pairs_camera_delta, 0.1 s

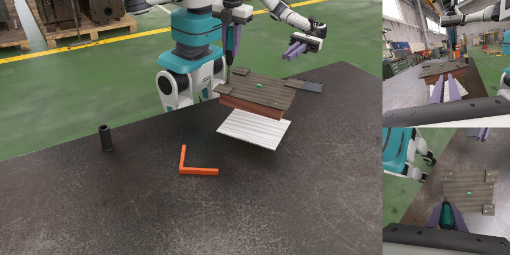R 139 -269 1185, 4 77 64, 80 36 -48, 27. L 394 -290 1371, -69 53 -49, -72 -41 56, 13. Base. Camera 802, 0 -81 -59

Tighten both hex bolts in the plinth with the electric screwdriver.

R: position x=-1 y=+0 z=+0 rotation rx=-0.1 ry=-19.8 rz=-15.2 grip=-27 | L: position x=+0 y=+0 z=-1 rotation rx=+0.1 ry=+0.0 rz=+0.1 | base forward=+0 left=+0 turn_left=+0.0
